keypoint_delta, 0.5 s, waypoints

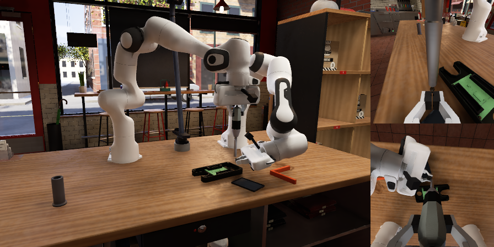R 205 143 989, 0 100 0, -91 0 -42, 34. L 221 345 988, -96 27 -3, -3 0 100, 2. Camera 451, 0 18 98, 100 0 0

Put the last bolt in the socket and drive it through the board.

R503507501470500485531500513 L500500500500500496500500505
